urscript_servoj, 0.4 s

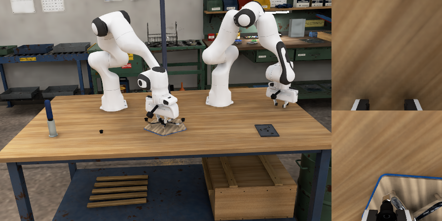R joints 11 29 24 122 -17 34 86, 520 -25 847, -4 2 -100, -63 -78 1, 21. L joints -27 26 -35 149 60 23 -168, 186 726 781, 7 -8 -99, -77 -64 0, 42. Camera 2078 5 1493, -93 -1 -36, 1 100 -4
servoj([0.1885, 0.5055, 0.4211, 2.1270, -0.2977, 0.5860, 1.4931]) # right
rq_move(187) # right
servoj([-0.4712, 0.4511, -0.6102, 2.5927, 1.0501, 0.4074, -2.9315]) # left
rq_move(120) # left

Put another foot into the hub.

servoj([0.1971, 0.5334, 0.4081, 2.1217, -0.3100, 0.5635, 1.4960]) # right
rq_move(253) # right
